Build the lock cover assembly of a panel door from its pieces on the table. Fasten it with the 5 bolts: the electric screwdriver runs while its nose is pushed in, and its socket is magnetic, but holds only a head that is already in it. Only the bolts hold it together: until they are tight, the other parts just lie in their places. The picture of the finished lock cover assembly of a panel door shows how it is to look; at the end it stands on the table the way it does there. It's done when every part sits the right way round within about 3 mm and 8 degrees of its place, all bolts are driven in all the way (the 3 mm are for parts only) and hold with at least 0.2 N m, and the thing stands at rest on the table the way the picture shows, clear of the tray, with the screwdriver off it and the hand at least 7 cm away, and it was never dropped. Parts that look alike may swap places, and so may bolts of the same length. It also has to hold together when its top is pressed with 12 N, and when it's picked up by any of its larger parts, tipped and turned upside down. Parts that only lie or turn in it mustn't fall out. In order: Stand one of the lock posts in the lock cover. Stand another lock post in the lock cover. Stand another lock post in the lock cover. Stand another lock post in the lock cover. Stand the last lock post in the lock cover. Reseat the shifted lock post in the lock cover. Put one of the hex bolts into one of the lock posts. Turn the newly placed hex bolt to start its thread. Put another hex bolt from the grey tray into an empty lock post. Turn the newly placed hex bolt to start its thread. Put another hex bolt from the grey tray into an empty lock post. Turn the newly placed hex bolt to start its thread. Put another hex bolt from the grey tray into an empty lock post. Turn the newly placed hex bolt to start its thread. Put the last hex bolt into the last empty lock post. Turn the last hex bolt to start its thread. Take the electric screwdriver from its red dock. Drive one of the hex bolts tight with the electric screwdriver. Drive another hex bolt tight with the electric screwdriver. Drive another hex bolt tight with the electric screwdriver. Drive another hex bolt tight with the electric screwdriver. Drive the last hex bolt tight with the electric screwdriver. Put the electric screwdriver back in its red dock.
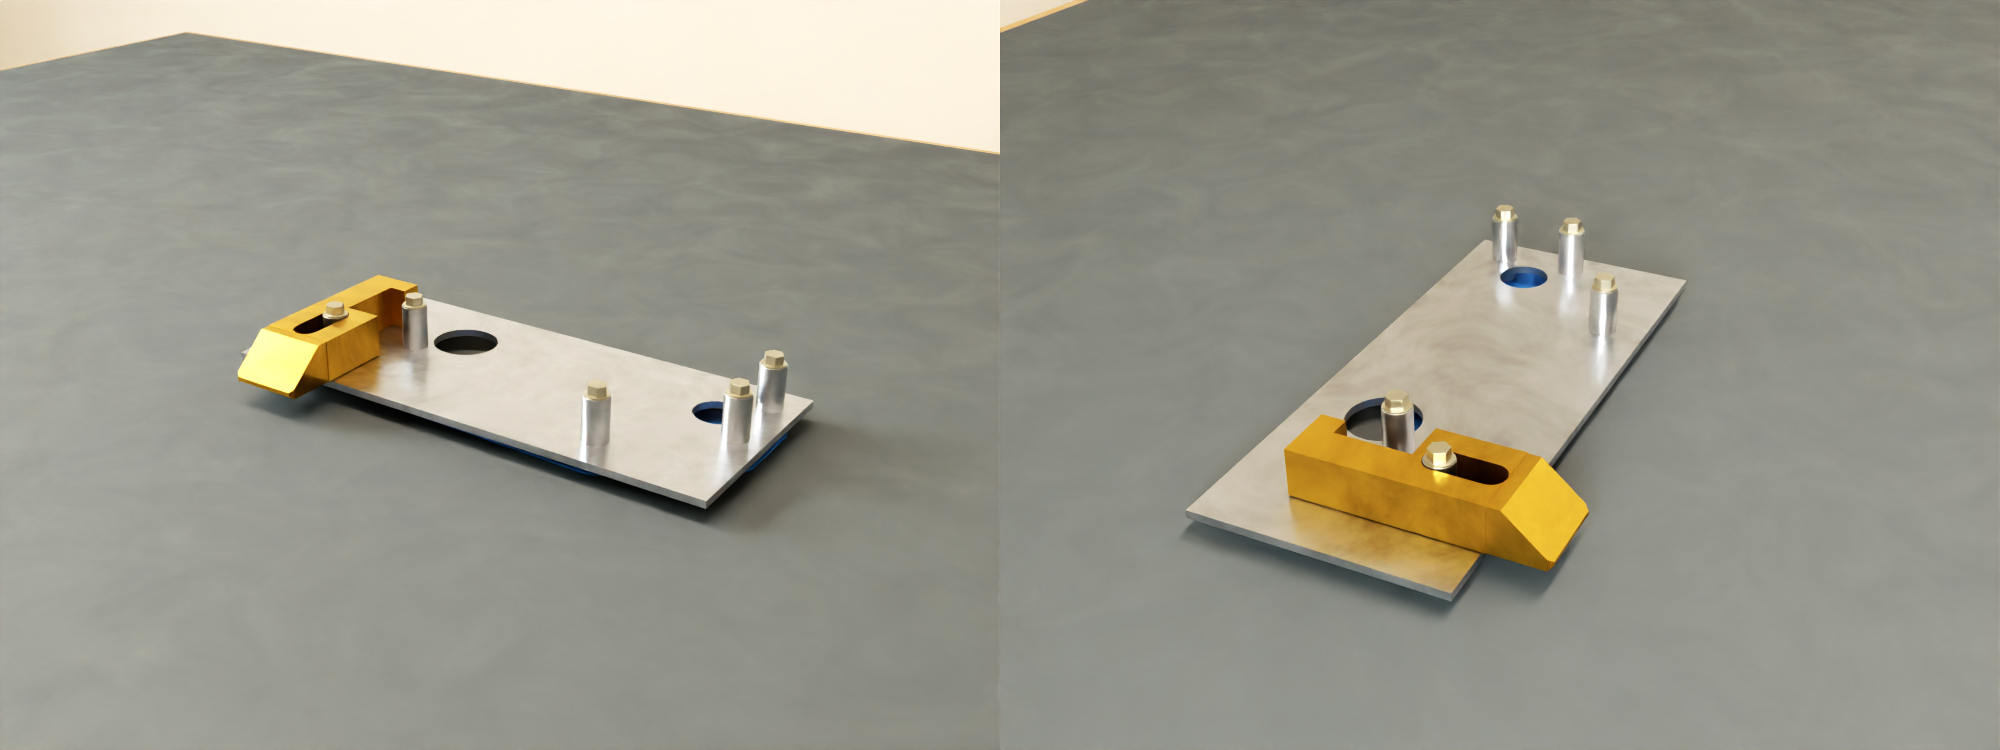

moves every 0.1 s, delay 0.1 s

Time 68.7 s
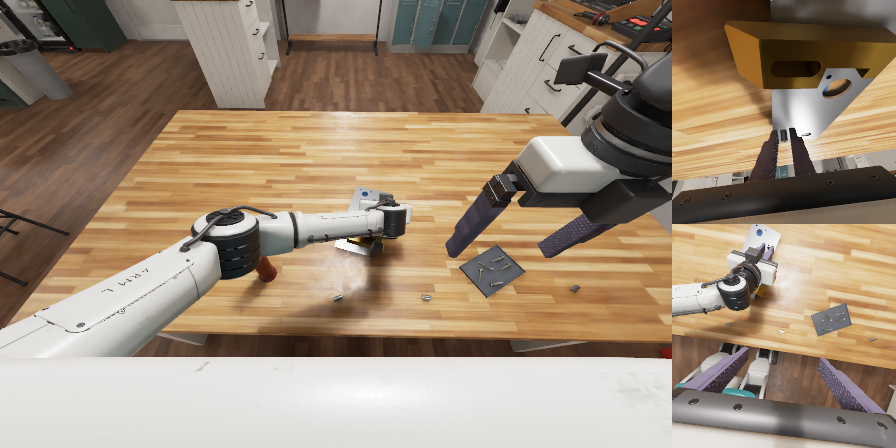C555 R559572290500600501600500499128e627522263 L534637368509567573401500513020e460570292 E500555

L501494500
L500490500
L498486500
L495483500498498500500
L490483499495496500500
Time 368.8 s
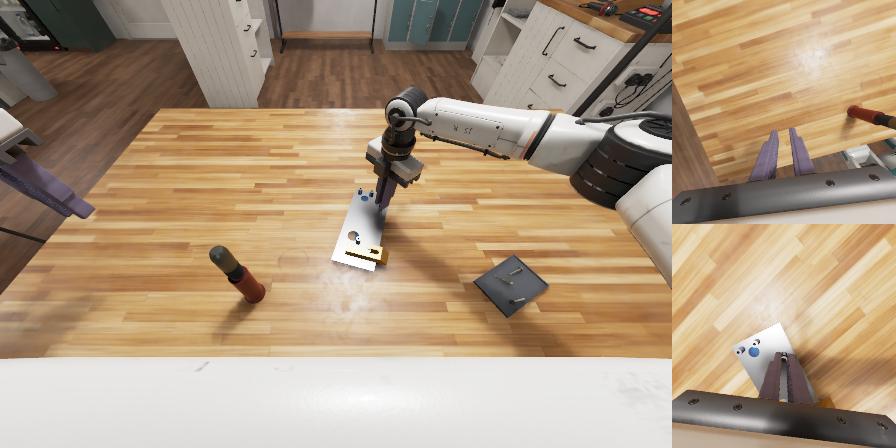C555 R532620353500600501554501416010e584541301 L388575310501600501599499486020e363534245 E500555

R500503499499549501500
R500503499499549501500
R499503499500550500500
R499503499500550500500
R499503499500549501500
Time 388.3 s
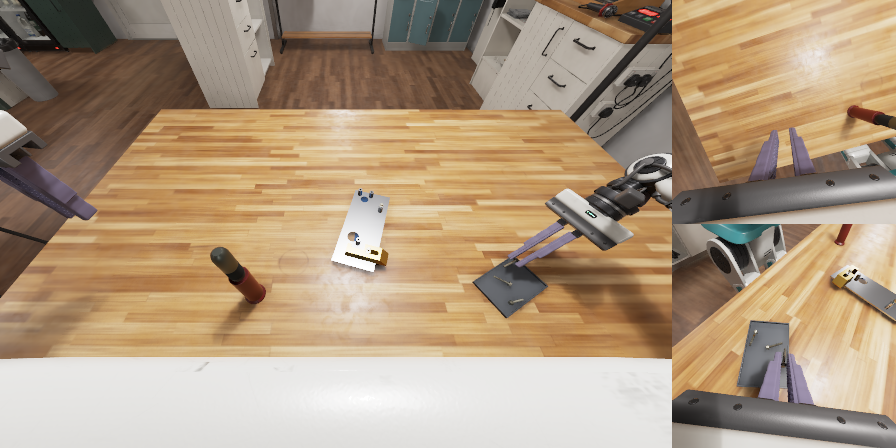C555 R604620310446580475458500591011e630547255 L388576310501600501599499486020e363534245 E500555

R468486523507492487500
R465489523507493487500e493493517
R463491524508493487500
R463492524509492487500
R462494523509492487500
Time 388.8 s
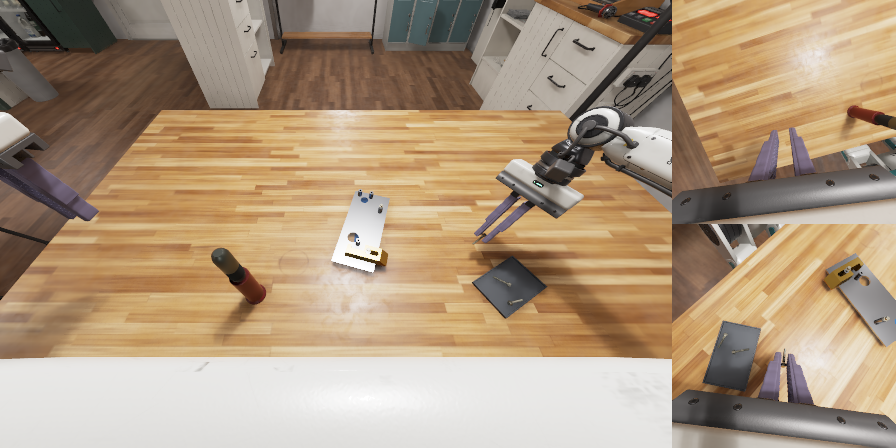C555 R585614323473594481445501583011e627544263 L388577310501600501599499486020e363534245 E500555

R462495523509492487500
R464496523510492488500
R465497524510492488500
R464498524511492488500
R464497524511492488500
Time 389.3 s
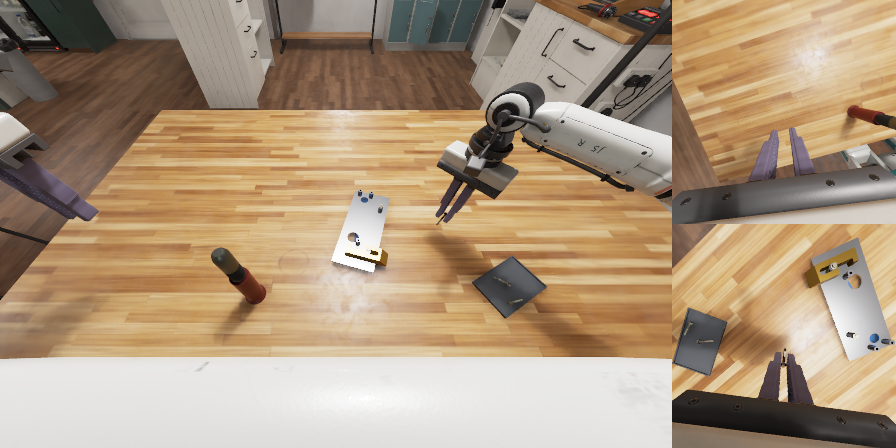C555 R564612337499600497433501574011e616544279 L388577310501600501599499486020e363534245 E500555

R464496524511492489500
R464497525512493490500
R464498525513493490500e464495524
R464499524513492490500
R464499525513492490500
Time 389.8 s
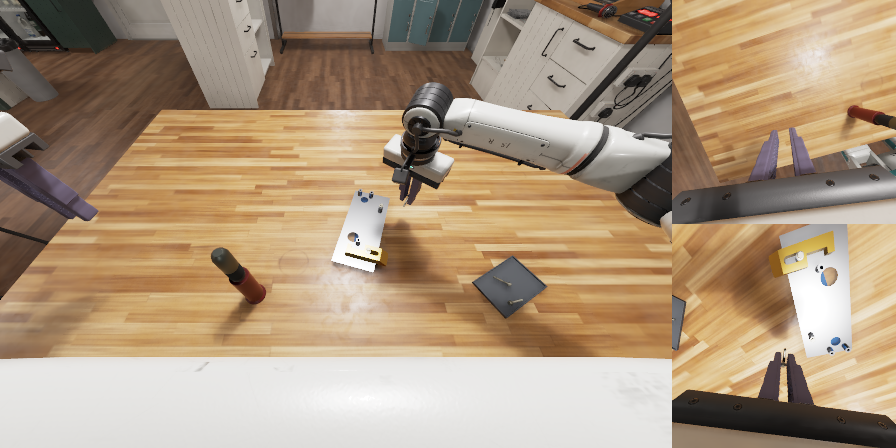C555 R544610350519596520423502564011e597543295 L388577310501600500599499486020e363534245 E500555

R465500525513492491500
R465501525513492491500
R465503524513493492500
R467505521513493493500
R473507517511494494500
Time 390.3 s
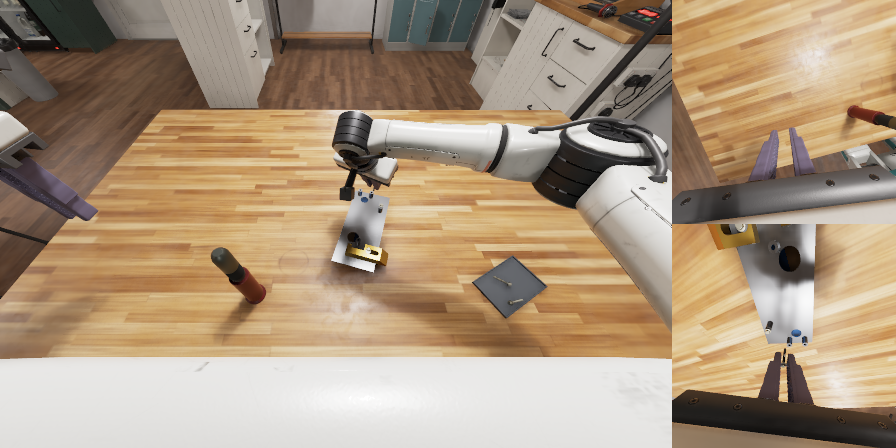C555 R524611364530584546415502553011e574543303 L388577310501600501599499486020e363534245 E500555

R481508512508495496500
R490508507505497498500
R496506503502499499500
R499504500
hold
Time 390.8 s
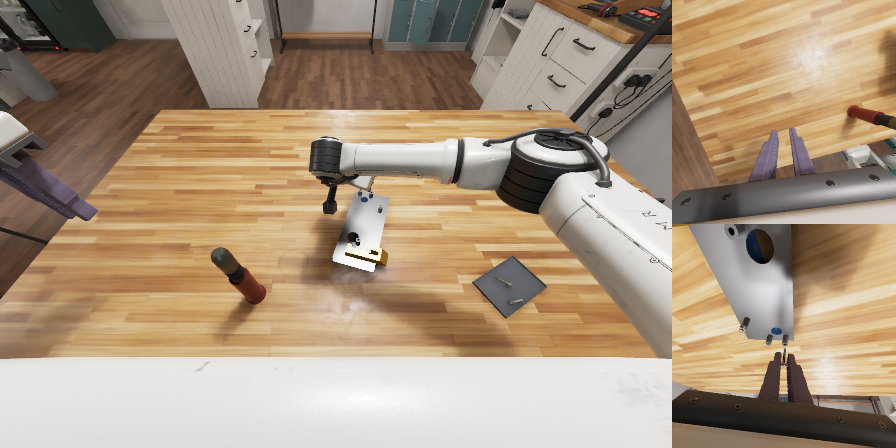C555 R517614369532576556412502548011e564546304 L388577310501600501599499486020e363534245 E500555

R500500500
R500500500
hold
hold
R500500500
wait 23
R500501500
R501503500
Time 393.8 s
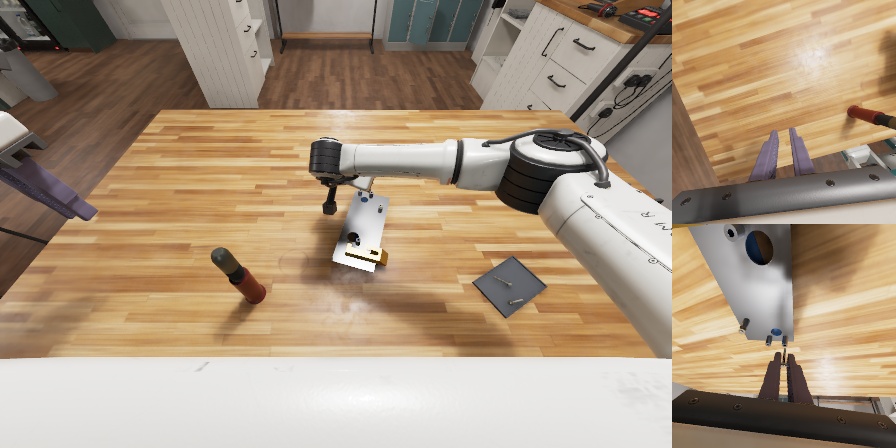C555 R517615368532576556412502548011e563546304 L388577310501600501599499486020e363534245 E500555

R502504500
R502504501
R501504500500499500500
R500503500
R500503500
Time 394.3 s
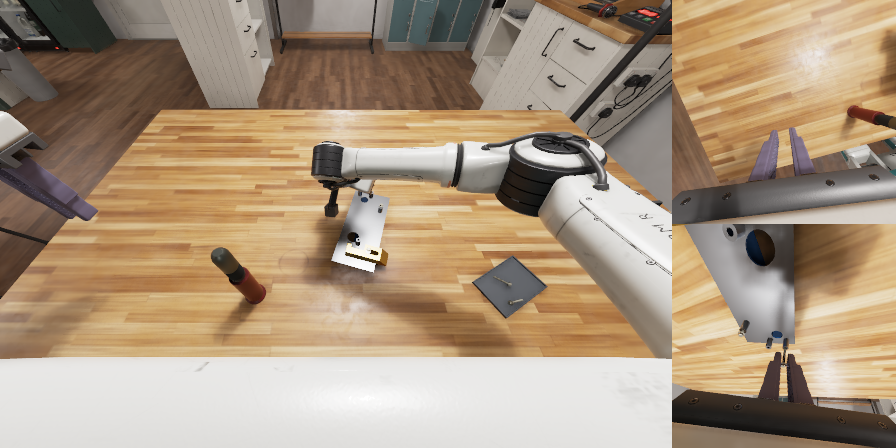C555 R517617368532576556412502547011e564547304 L388577310501600501599499486020e363534245 E500555

hold
R500503499
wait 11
R500502499
R500501499
R500500499
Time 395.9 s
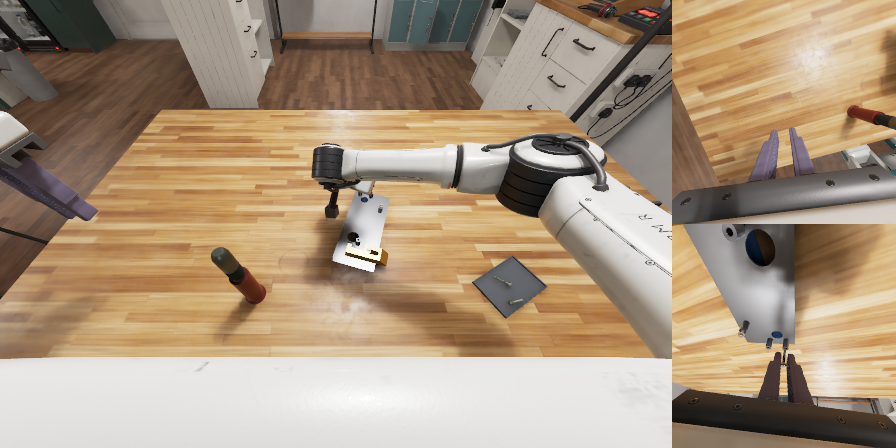C555 R517617368532576557412502547011e564547304 L388577310501600501599499486020e363534245 E500555

R499499500
R499500500
R499501500
R500502500
hold
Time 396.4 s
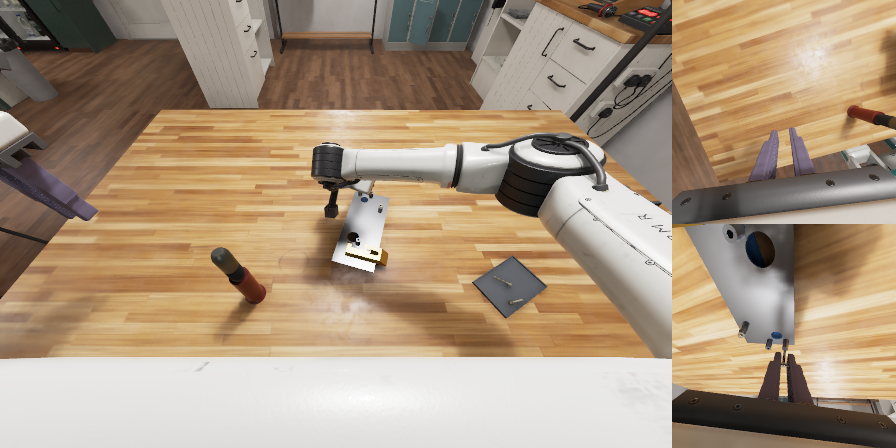C555 R517617368532576556412502547011e564547303 L388577310501600501599499486020e363534245 E500555

R501501500
hold
hold
hold
hold
hold
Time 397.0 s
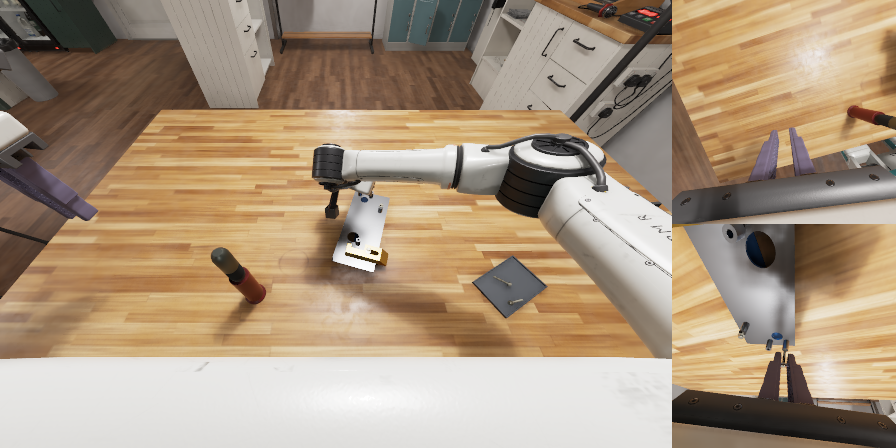C555 R517617368532576556412502547011e564548303 L388577310501600501599499486020e363534245 E500555

R499501500
R499502500
R500504500
R500506500
R500507501
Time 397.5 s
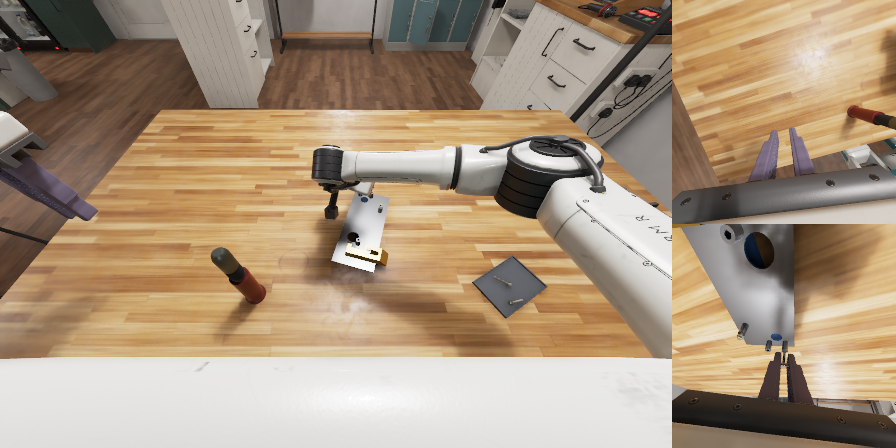C555 R517618368532576556412502547011e564548303 L388577310501600501599499486020e363534245 E500555

R500507501
R500506500
R501506499
R501505500
hold
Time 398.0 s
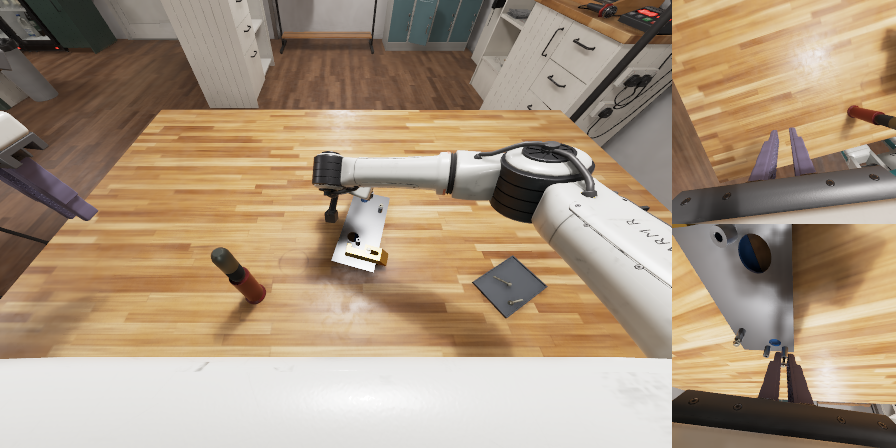C555 R517622368532576556412502547011e563550303 L388577310501600501599499486020e363534245 E500555

R500501500
hold
hold
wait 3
R500501500
R500502500
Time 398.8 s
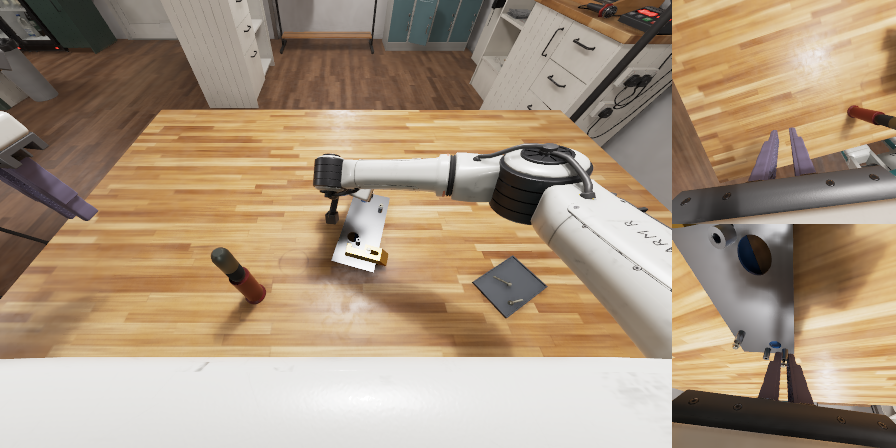C555 R517623368532576556412502547011e563551303 L388577310501600501599499486020e363534245 E500555

R500502500
R500503501
hold
R500503501
hold
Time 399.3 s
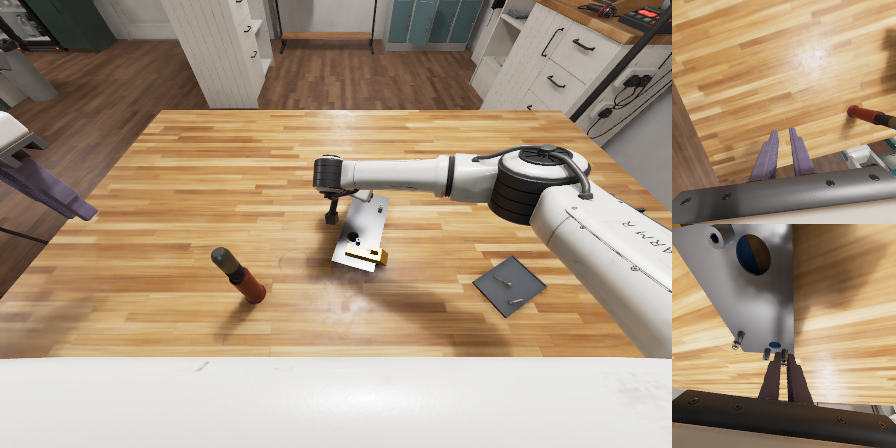C555 R517623369532576557412502547011e563551303 L388577310501600501599499486020e363534245 E500555

R499502501
R499502500
R499502499
hold
R500502498
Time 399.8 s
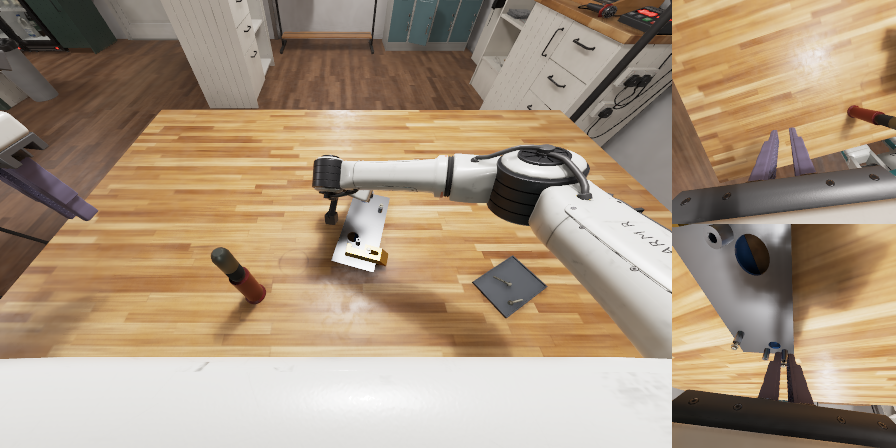C555 R517623369532576557412502547011e563551303 L388577310501600501599499486020e363534245 E500555

R501502499
hold
R501502500
R501502501
hold
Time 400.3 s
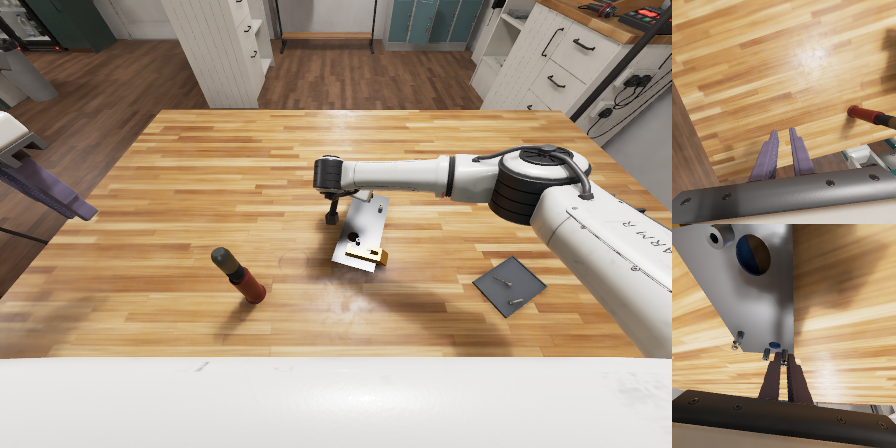C555 R517623369532576557412502547011e563551303 L388577310501600501599499486020e363534245 E500555

R500502500499500500514
R500502500500500500509
hold
hold
hold
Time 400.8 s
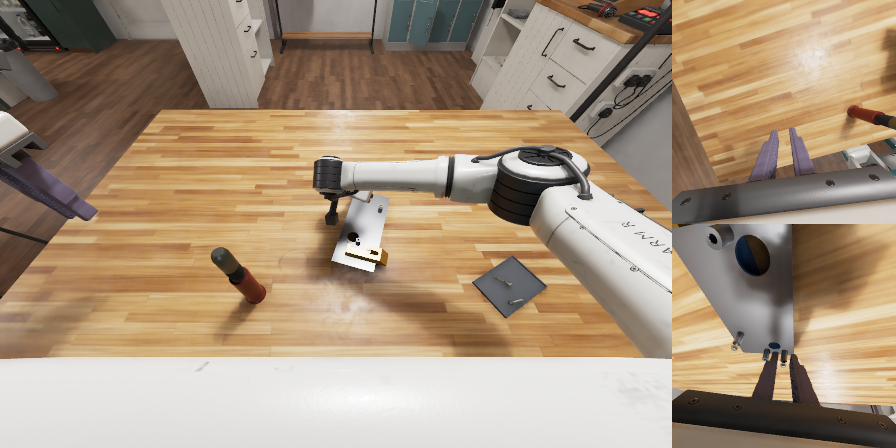C555 R517624369532576557412502547025e563551303 L388577310501600501599499486020e363534245 E500555

hold
hold
hold
hold
hold
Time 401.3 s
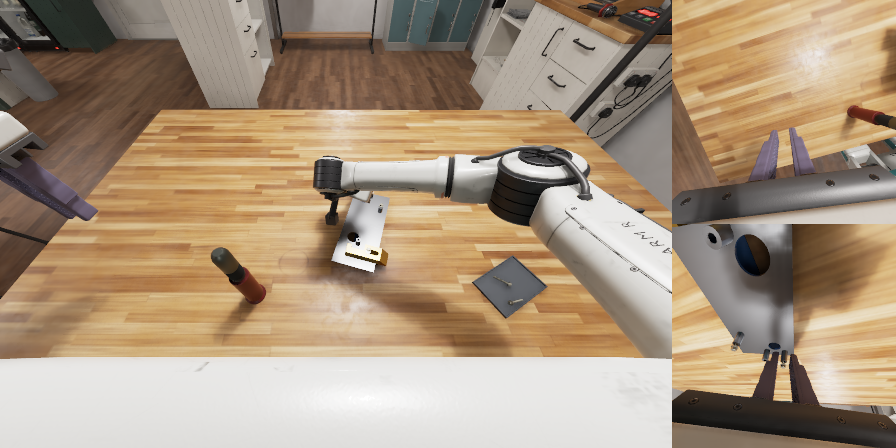C555 R517624369532576557412502547020e563551303 L388577310501600501599499486020e363534245 E500555

hold
hold
hold
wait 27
R500500500499500500500
R500499500496498502500
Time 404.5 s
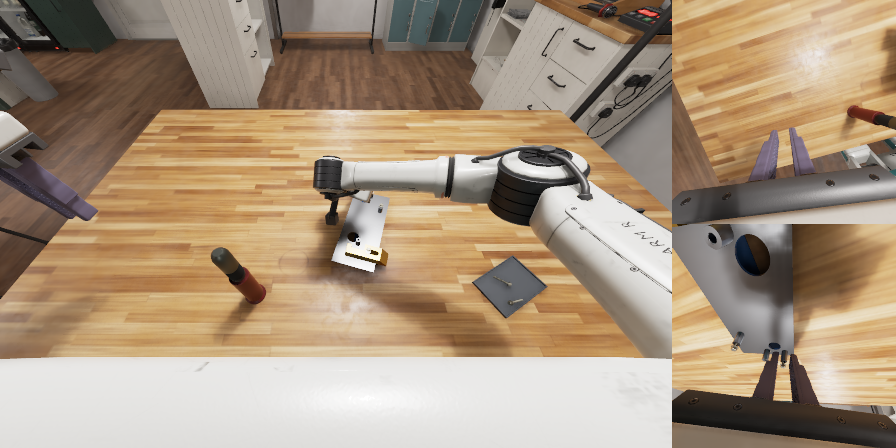C555 R517624369532576557412502547020e563551303 L388577310501600501599499486020e363534245 E500555

R500498501493495504500
R500498501490492505500
R500498500487489505500
R500499500486489505500
R500499500486489506500
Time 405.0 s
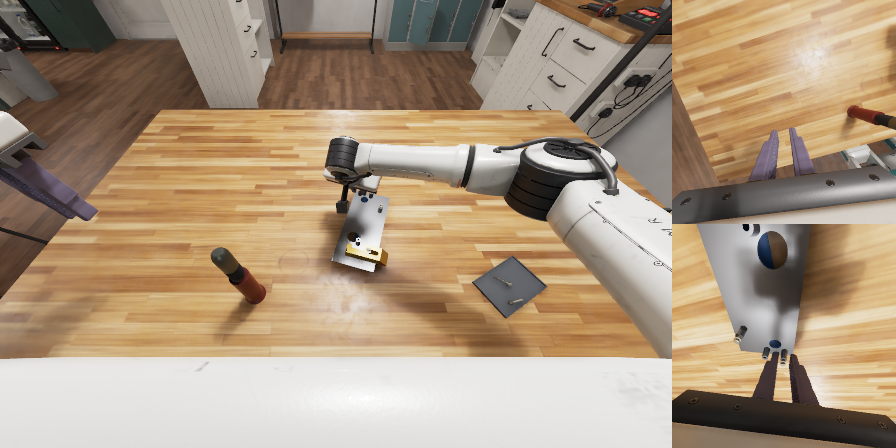C555 R517623369520586547407502536020e569548303 L388577310501600501599499486020e363534245 E500555

R500498501485489505500
R501498501485489504500
R499499501485489503500
R500499501485490503500
R501499501485490502500
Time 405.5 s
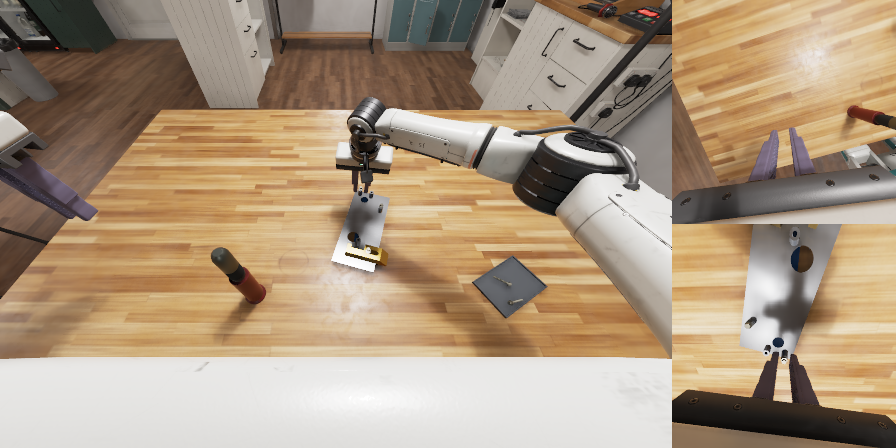C555 R518622369505597523401502515020e569546303 L388577310501600501599499486020e363534245 E500555

R501499500487490501500
R499500500490492501500
R500500500493491500500
R501500500496484499500
R501500500499474500500
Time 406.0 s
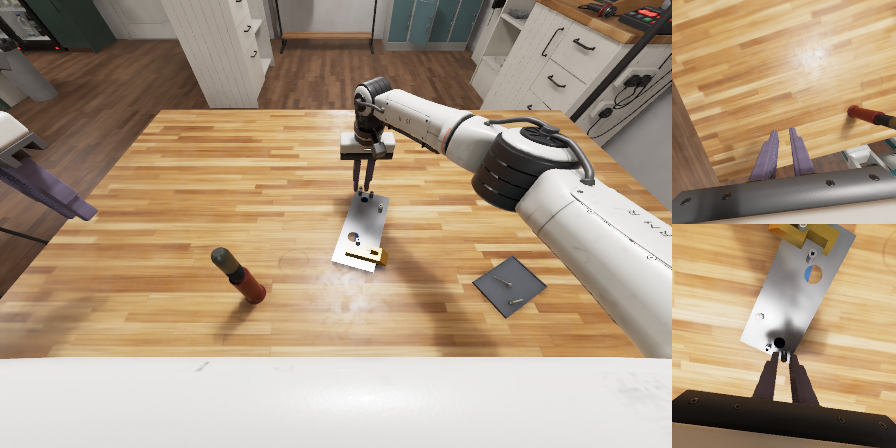C555 R518622369501600501400501497020e555545304 L388577310501600501599499486020e363534245 E500555

R500500500501462500500
R500500501501453500500
R500500501500450500500
R500500500500450500500
R500500500500450500500
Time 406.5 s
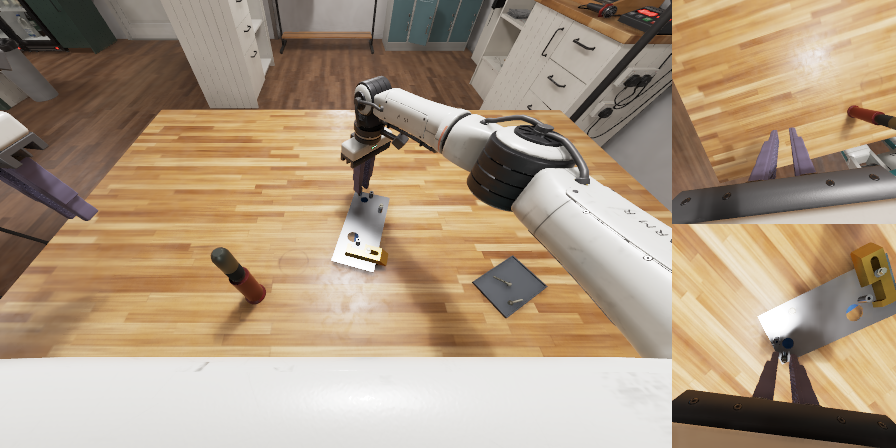C555 R518622369500600501429501430020e554545304 L388577310501600501599499486020e363534245 E500555

R500500500500449500500
R499500500500449500500
R500500500500450500500
R500500500500450500500
R501500500500449500500
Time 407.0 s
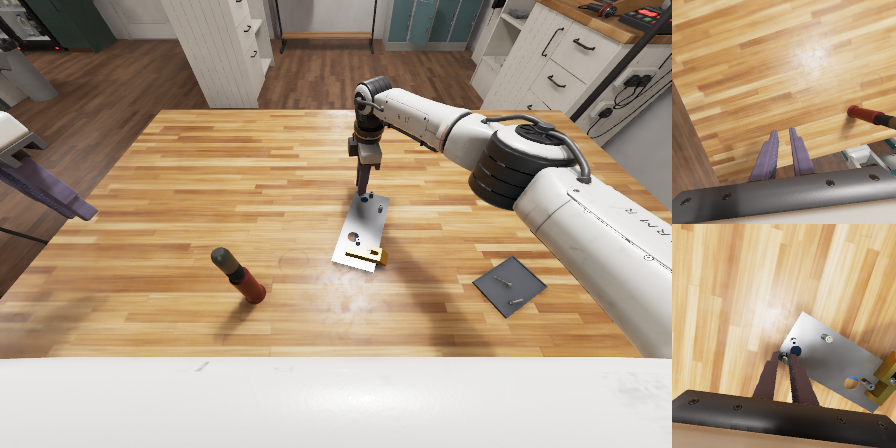C555 R518622369500600501518501402020e555545304 L388577310501600501599499486020e363534245 E500555

R501500500500449500500
R500500500500452500500
R500500500500458500500
R499500500500468500500
R500500500500483500500
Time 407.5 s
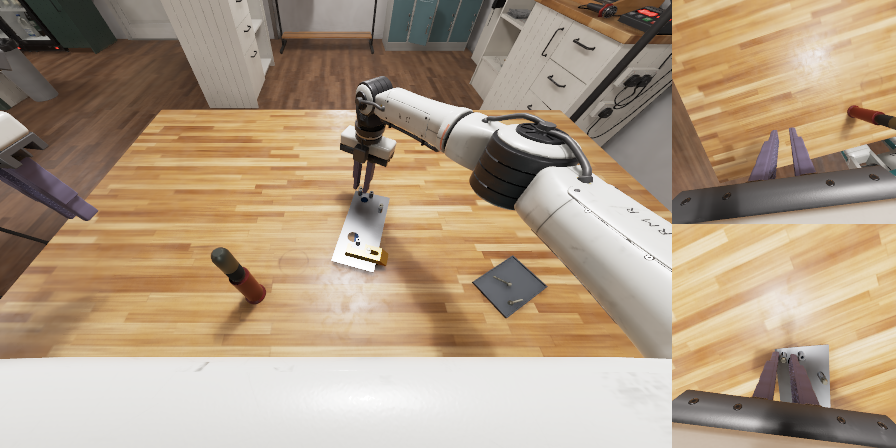C555 R518622370499600501589502455020e555544304 L388577310501600501599499486020e363534245 E500555

hold
hold
R500500500500500500487
hold
hold
hold
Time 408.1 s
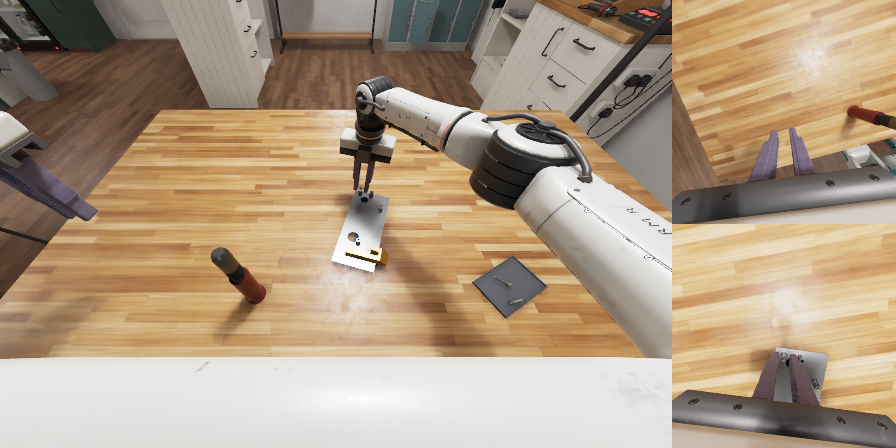C555 R518622370499600501595502470018e555544304 L388577310501600501599499486020e363534245 E500555

hold
hold
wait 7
R499501500499501499500
R499501499
R499502499
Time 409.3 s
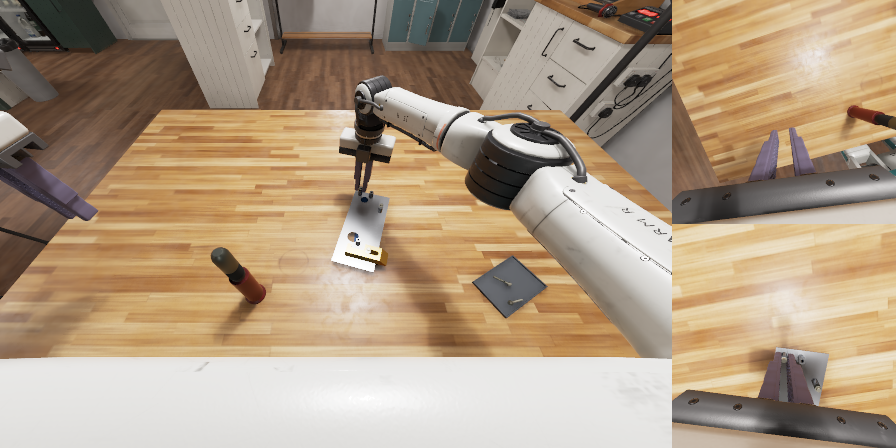C555 R518622370500600500595500469011e553544304 L388577310501600501599499486020e363534245 E500555

R500502499500503500500
R500502499500512500500
R500502499499523500500
R500502499499536500500
R499502499500546500500
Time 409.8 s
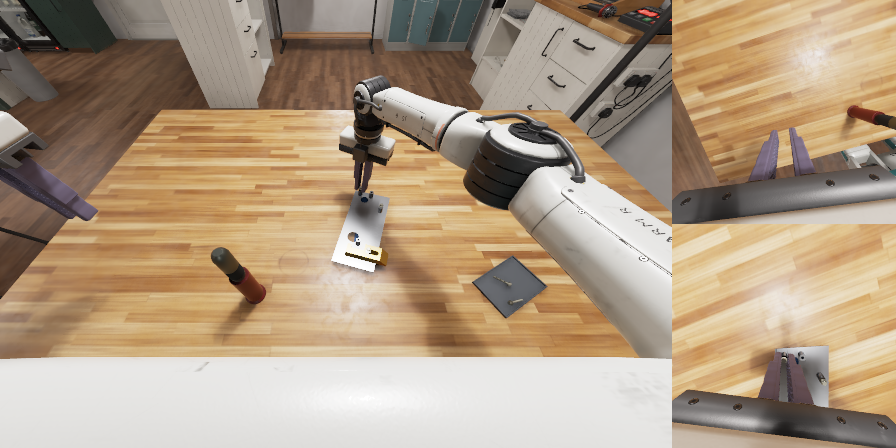C555 R518622370500600500584500445011e552544304 L388577310501600501599499486020e363534245 E500555

R499502499500549501500
R499502499500549501500
R499502499500549501500
R499502499500549501500
R499502499500549501500
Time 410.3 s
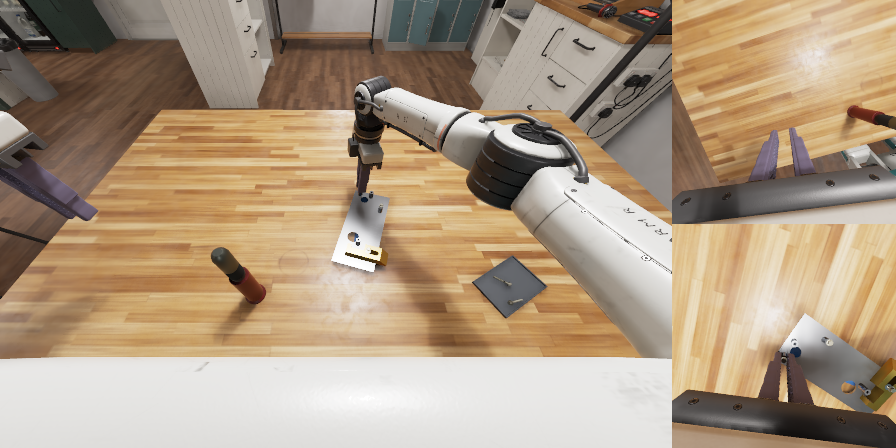C555 R518622369500600501506501400011e554544304 L388577310501600501599499486020e363534245 E500555

R498502500499549501500
R498502500499549500500
R498502500500549500500
R499502501501549500500
R499502501501549501500
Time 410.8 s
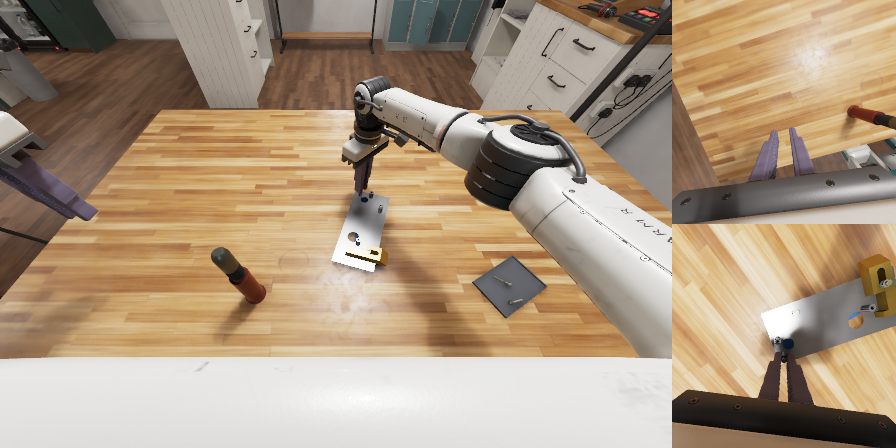C555 R518622369500600500423500436011e553545304 L388577310501600501599499486020e363534245 E500555

R499502501501549501500
R500502501500549500500
R500502501500549500500
R500502501501549500500
R501502501501549500500
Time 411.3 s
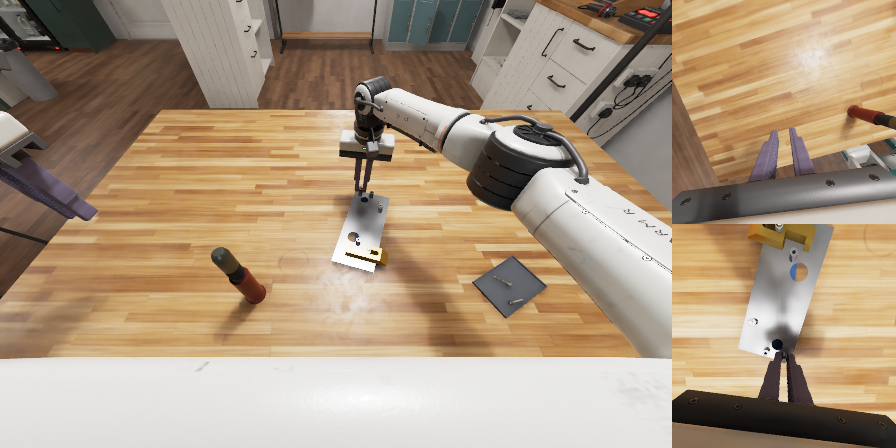C555 R518622369500600500403500524011e554545304 L388577310501600501599499486020e363534245 E500555

R501502501500549500500
R501502501500550500500
R501502500500550500500
R501502500500549500500
R500502500500549500500
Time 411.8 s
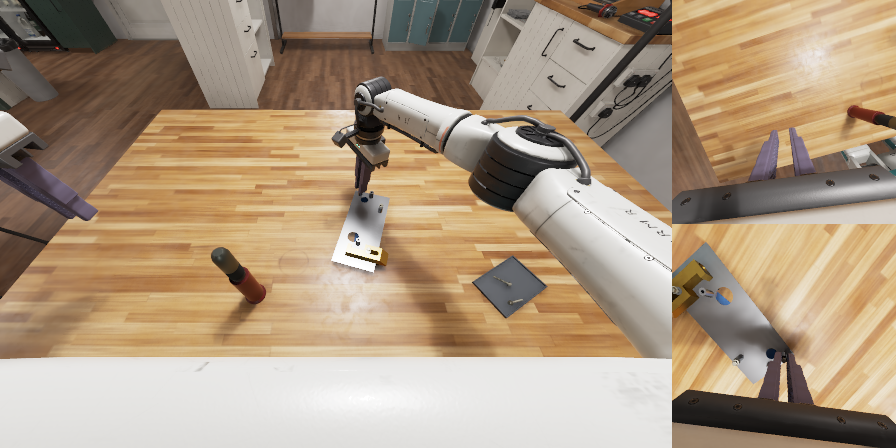C555 R518622370499600501463499593011e555545304 L388577310501600501599499486020e363534245 E500555

R500502499499549499500
R501502499499546500500
R501502500500537500500
R500501500500525500500
R500499500500513500500
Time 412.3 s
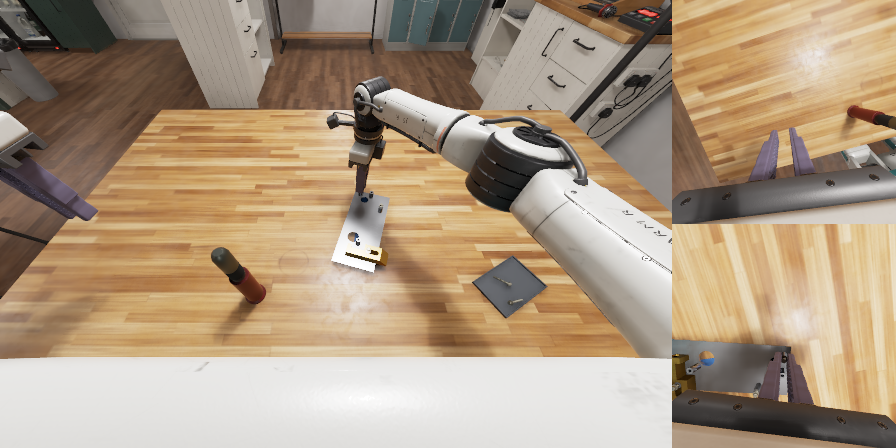C555 R518622370500600501541499591011e554545304 L388577310501600501599499486020e363534245 E500555

R500497500
hold
hold
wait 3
R500497499500500500515
R500497499500500500509
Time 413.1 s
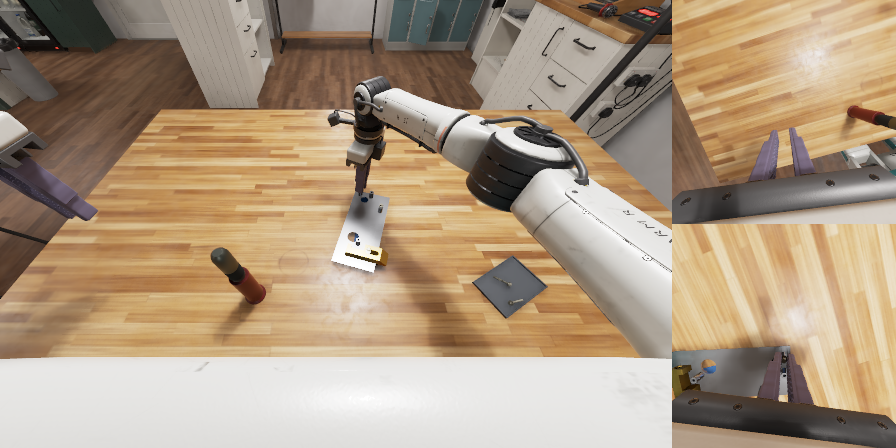C555 R518622369500600501547500588011e554545304 L388577310501600500599499486020e363534245 E500555

hold
hold
hold
hold
hold
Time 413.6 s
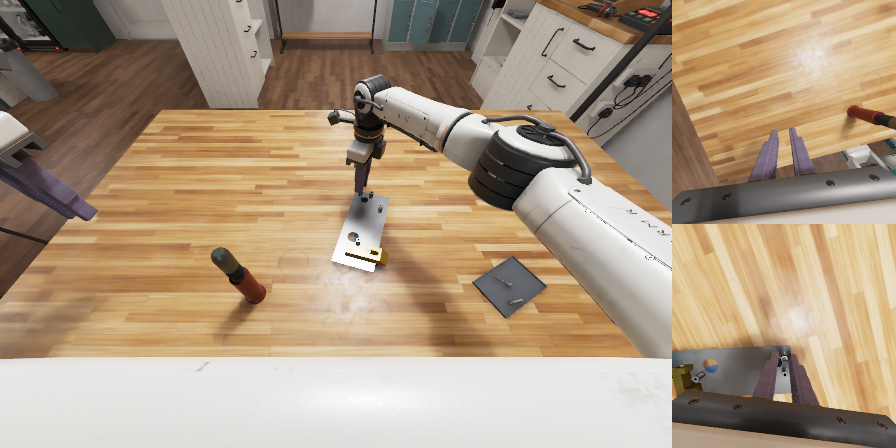C555 R518621370500600501547500588020e555545304 L388577310501600501599499486020e363534245 E500555

hold
hold
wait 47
R500499501
R500497500
R500493499500499500500
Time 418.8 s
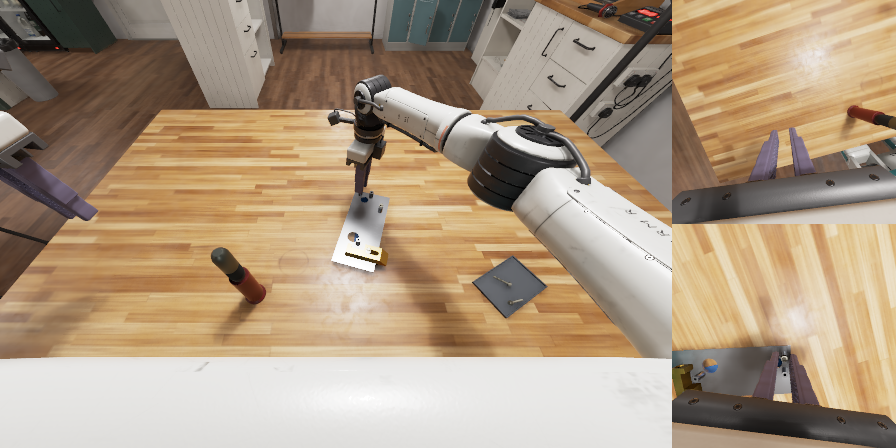C555 R518621370500600501547500588020e554545304 L388577310501600501599499486020e363534245 E500555

R502489499500498499500
R504487498499496498500
R506488495499493498500
R510489492499489497500
R514491489498485496500
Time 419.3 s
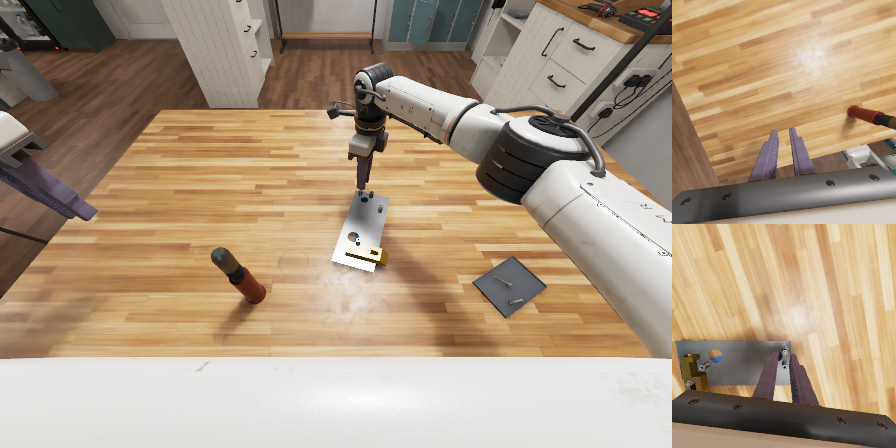C555 R519616368502600500541499591020e557542304 L388577310501600501599499486020e363534245 E500555

R516494487498483495500
R518496486498483495500
R518497485498483495500e522502498
R518499485499483495500
R518499486499483495500
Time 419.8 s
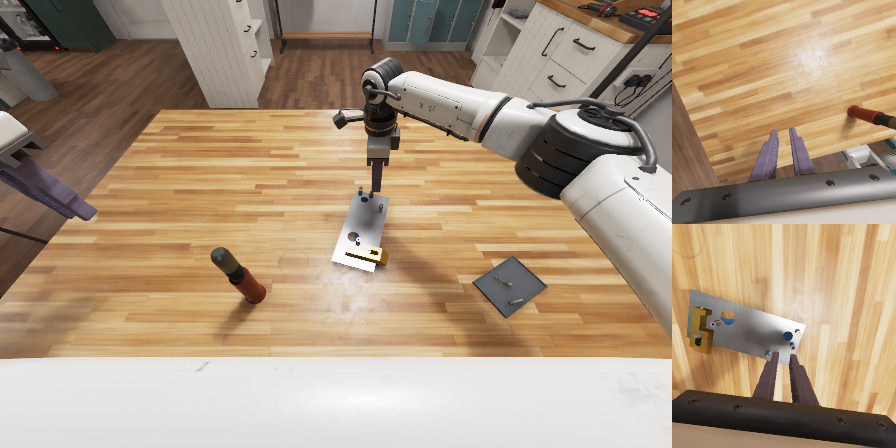C555 R528612361511599500511499599020e569540304 L388576310501600501599499486020e363534245 E500555

R517498486500482495500
R517499485500482494500
R517499485500483494500
R517500486501483495500
R517500486501482495500
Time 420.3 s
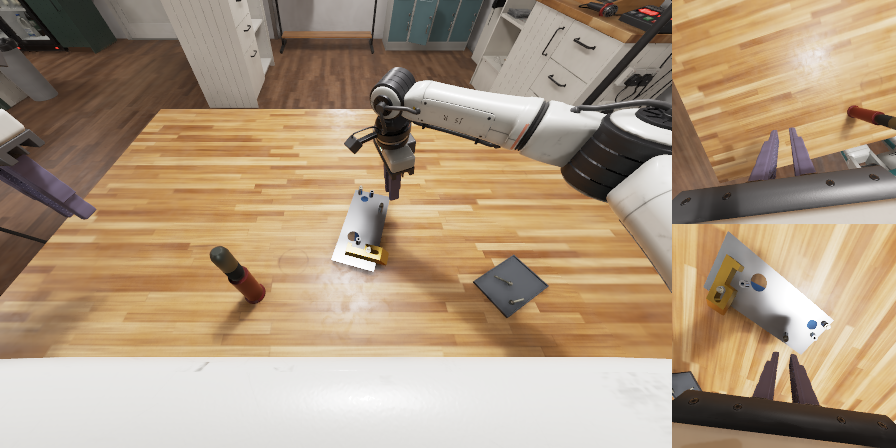C555 R538611353521598506476499597020e582539301 L388576310501600501599499486020e363534245 E500555

R518500486501483495500
R519500486502483495500
R519500486502482495500
R518500486502483496500
R518500486503483496500
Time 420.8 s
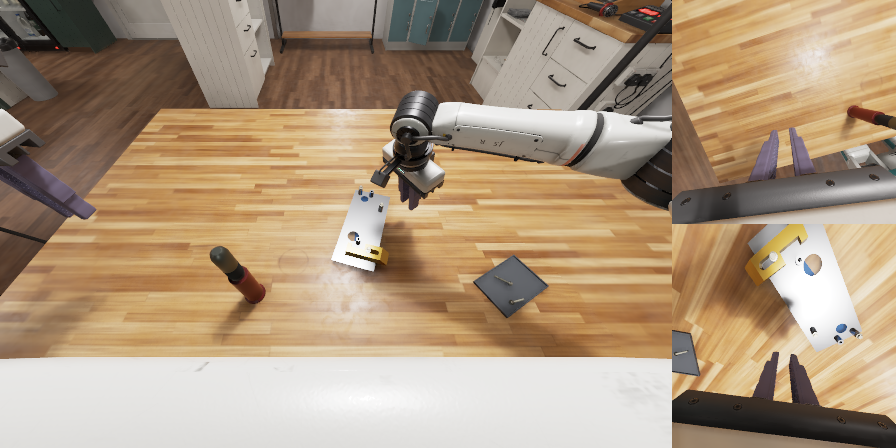C555 R548610345526595519444499583020e595537296 L388576310501600501599499486020e363534245 E500555

R519501486503483496500
R518502486503483496500
R518502486503483496500
R519502486504482497500
R519502487505482497500e528496473
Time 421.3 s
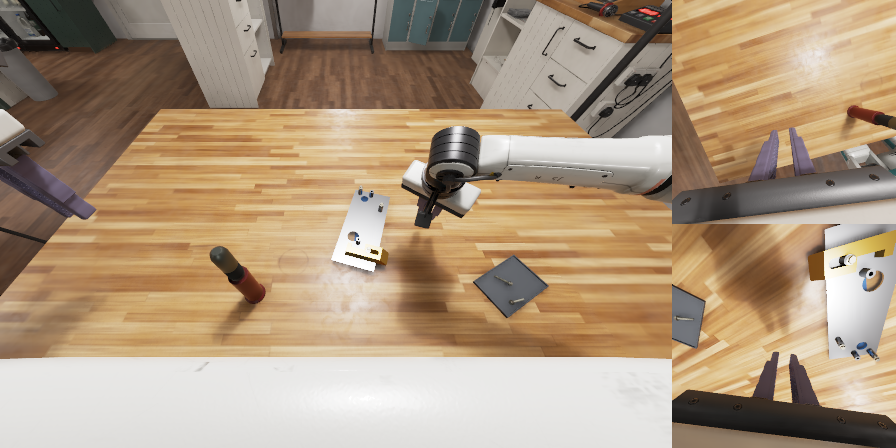C555 R558611337525591534420499560020e610536286 L388576310501600501599499486020e363534245 E500555

R519502487504483497500 Le500498499
R518501487504483498500
R518502485505483498500
R518504484505483498500
R517503485505482499500
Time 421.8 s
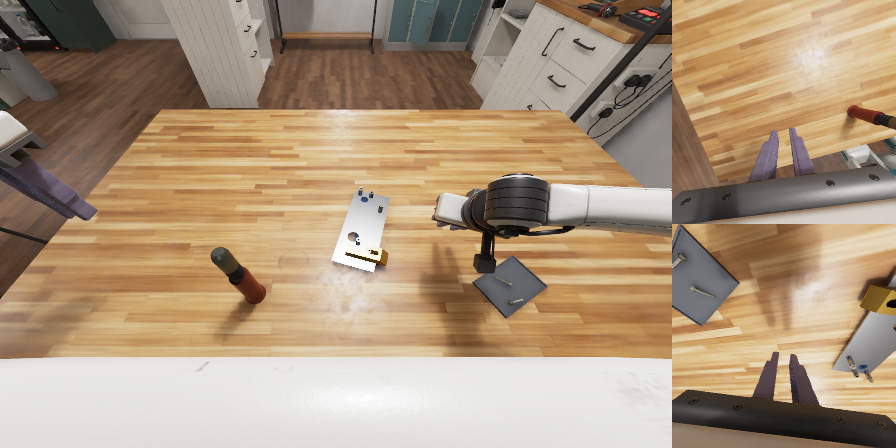C555 R568613329515586549404500529020e626535268 L388576310501600500599499486020e363535245 E500555

R518502485505482500500
R518502484505483500500
R517502484505483500500
R517502485505482500500
R518503484505482500500
